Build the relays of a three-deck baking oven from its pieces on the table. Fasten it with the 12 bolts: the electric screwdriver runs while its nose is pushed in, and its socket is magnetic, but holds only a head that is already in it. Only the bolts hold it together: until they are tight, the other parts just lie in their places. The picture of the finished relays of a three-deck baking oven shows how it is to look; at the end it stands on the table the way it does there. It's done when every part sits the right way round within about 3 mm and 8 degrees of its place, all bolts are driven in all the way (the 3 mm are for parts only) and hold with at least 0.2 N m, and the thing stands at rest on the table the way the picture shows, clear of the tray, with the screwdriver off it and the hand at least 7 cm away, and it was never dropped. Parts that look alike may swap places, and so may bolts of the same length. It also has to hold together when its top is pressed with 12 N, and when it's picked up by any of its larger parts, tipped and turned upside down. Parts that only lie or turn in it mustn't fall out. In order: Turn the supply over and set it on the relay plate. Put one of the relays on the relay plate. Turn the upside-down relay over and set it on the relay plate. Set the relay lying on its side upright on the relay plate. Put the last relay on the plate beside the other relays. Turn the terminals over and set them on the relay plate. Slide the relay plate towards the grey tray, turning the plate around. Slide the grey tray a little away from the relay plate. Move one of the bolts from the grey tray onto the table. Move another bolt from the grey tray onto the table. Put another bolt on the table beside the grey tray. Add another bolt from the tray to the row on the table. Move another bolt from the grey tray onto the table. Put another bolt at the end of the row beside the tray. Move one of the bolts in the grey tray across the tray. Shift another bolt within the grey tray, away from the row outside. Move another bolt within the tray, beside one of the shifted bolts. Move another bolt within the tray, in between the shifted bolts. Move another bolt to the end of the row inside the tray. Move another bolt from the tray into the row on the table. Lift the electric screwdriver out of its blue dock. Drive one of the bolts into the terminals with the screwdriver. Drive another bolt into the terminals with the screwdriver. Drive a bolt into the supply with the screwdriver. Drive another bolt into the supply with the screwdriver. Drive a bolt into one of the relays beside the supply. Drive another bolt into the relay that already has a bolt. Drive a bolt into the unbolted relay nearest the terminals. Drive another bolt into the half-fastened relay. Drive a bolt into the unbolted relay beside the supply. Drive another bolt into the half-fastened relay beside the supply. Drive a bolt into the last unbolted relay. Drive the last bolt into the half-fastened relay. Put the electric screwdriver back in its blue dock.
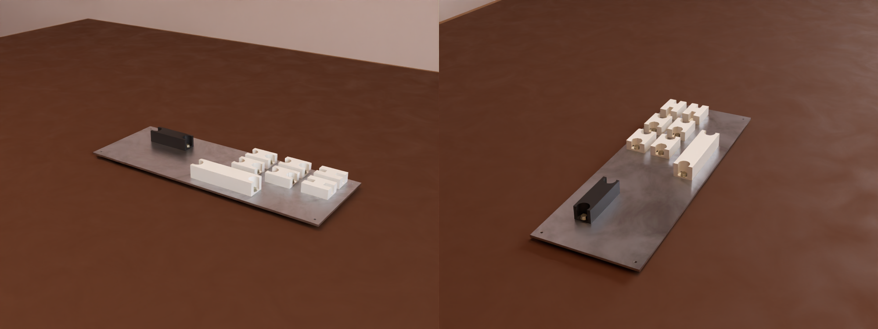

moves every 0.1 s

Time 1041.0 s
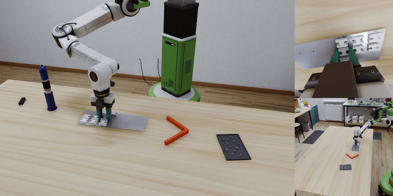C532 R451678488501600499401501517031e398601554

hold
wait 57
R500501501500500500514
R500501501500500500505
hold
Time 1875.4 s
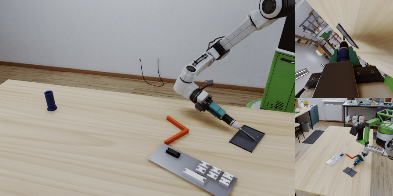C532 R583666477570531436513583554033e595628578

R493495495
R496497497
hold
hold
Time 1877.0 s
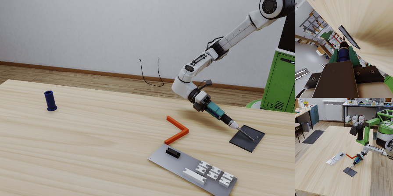C532 R581665475570531436513583554033e594628577

hold
hold
hold
hold
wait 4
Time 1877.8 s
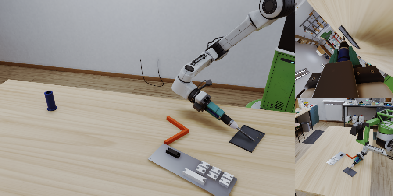C532 R581665475570531436513583554033e594628577

hold
hold
hold
hold
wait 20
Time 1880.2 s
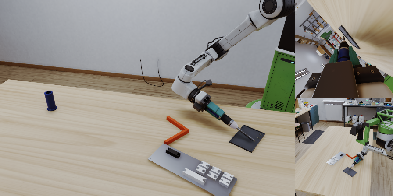C532 R581665475570531436513583554033e594628577

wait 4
R500497500
R499495499500500500500
R497489495501500502500
R494482490503499505500
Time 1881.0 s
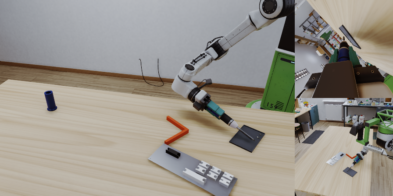C532 R580663474570532436512583555033e593627577

R491474483506499509500
R488468477508499512500
R486466471509499514500
R485467467509499515500
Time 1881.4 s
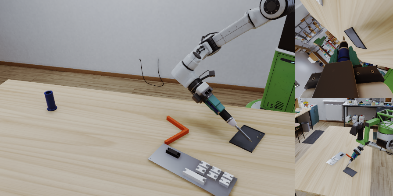C532 R575651465564551443497576565033e580619574

R485469463510498516500e452467471
R485472461510498516500
R486475459511498516500
R488478459511498516500
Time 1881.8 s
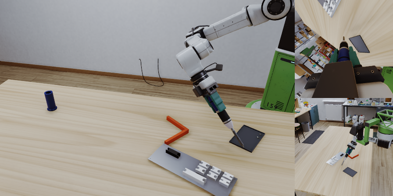C532 R569639449551573455478562576033e560605559

R489481459511498516500
R490483458511498516500
R490485457511497516500e479459438
R490487456511497516500
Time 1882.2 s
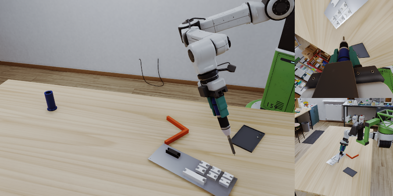C532 R565632431533590471463541583033e548588534

R490490456512497516500
R491494456512497516500
R492498458511497515500
R493502462510498513500e514477440
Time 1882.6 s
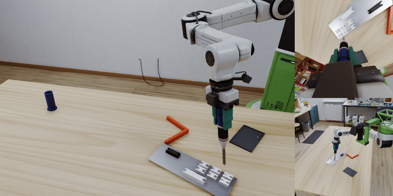C532 R561630413512599489452516586033e548575505

R494505470509498511500
R496508479506498508500
R498510488503499504500
R499511496502500502500
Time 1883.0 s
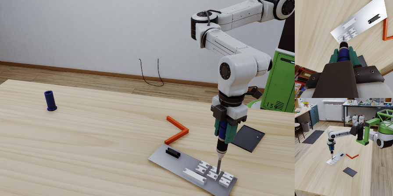C532 R559633402501600499449502586033e554571489

R500508500
R499504501
R499501501
hold
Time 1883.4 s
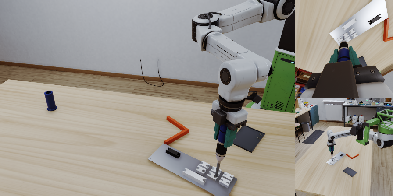C532 R559636402500600500449500586033e554572488

hold
hold
hold
hold
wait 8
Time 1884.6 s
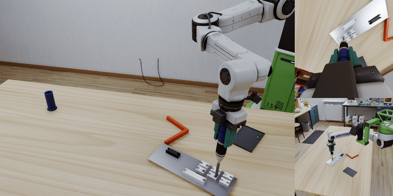C532 R559636402500600500449500586033e554572489

hold
hold
hold
hold
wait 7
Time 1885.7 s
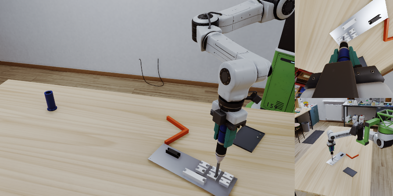C532 R559636402500600500449500586033e554572489

hold
hold
hold
hold
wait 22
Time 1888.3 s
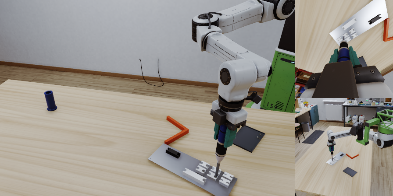C532 R559636402500600500449500586033e554572489

hold
hold
hold
hold
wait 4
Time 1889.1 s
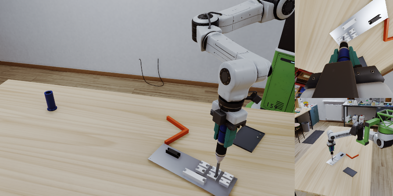C532 R559636402500600500449500586033e554572489

R500499500
R500500500
R500501500
R500501500
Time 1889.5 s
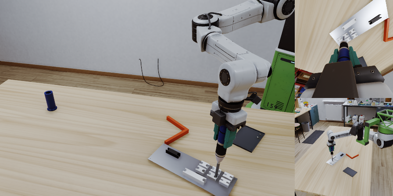C532 R559637402500600500449500586033e554573489

R500501500
R500502500
R500503500
R500503500
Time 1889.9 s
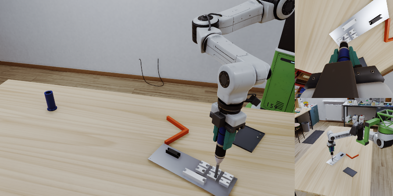C532 R559638402500600500449500586033e554574488

R500503500
R500503500
R501504500
R501505501
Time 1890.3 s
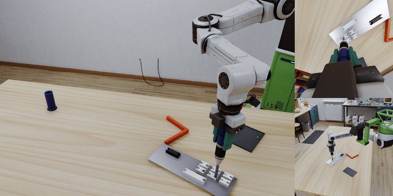C532 R559639402500600500449500586033e555574488

hold
R501504501
hold
R501504500
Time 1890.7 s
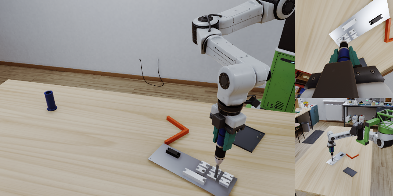C532 R559639402500600500449500586033e555574488

hold
hold
hold
hold
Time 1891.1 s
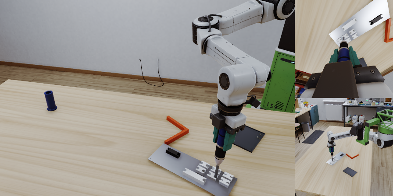C532 R559639402500600500449500586033e555575488

hold
R501504500
hold
R501504501
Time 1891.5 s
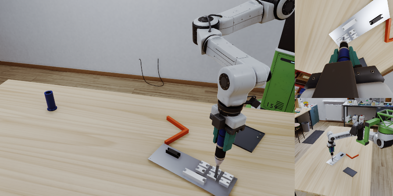C532 R559640402500600500449500586033e555575488

hold
hold
hold
hold
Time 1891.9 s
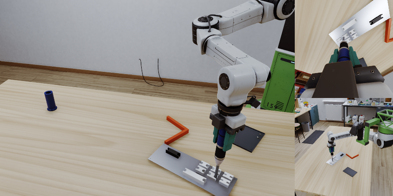C532 R559640402500600500449500586033e555575488

hold
hold
hold
hold
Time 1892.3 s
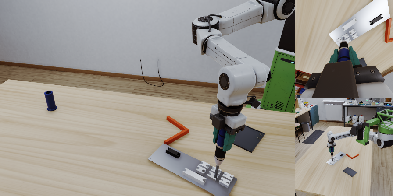C532 R559640402500600500449500586033e555575488

hold
hold
R501504500
hold
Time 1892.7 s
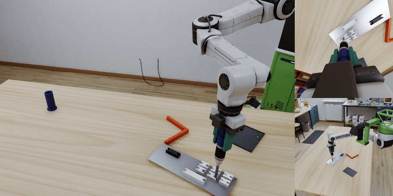C532 R559640402500600500449500586033e555575488

hold
hold
hold
R500504500
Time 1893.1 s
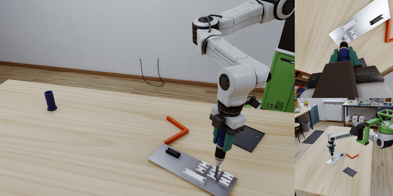C532 R559640402500600500449500586033e555575488

hold
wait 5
R501503500
hold
hold
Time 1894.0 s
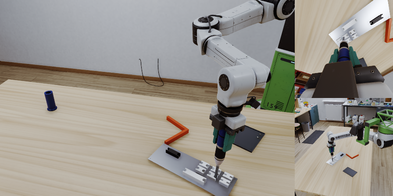C532 R559640402500600500449500586033e555575488

hold
hold
hold
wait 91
R502503500500500500500
